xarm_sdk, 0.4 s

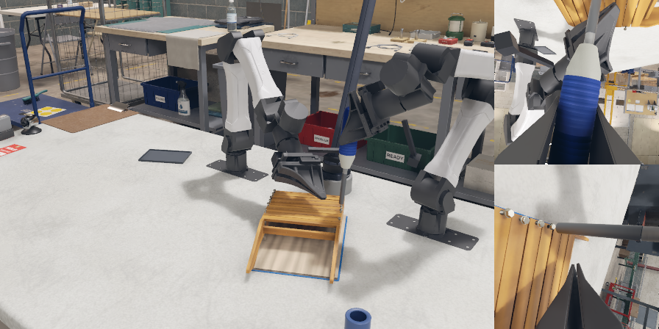R 239 109 107, 53 68 -50, 17 49 85, 3. L 199 144 235, 13 -88 -46, 99 11 7, 37. Camera 1151 657 618, -71 -59 -38, -64 77 -2
right.set_servo_cartesian([238.5, 109.3, 107.0, 120.2, 8.6, 147.1])
right.set_gripper_position(28)
left.set_servo_cartesian([199.3, 143.9, 234.7, 171.1, 62.2, 88.7])
left.set_gripper_position(421)

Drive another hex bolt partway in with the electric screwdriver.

right.set_servo_cartesian([238.8, 109.3, 107.1, 120.1, 8.6, 147.0])
left.set_servo_cartesian([205.6, 145.1, 230.4, 172.7, 61.7, 90.4])
left.set_gripper_position(308)
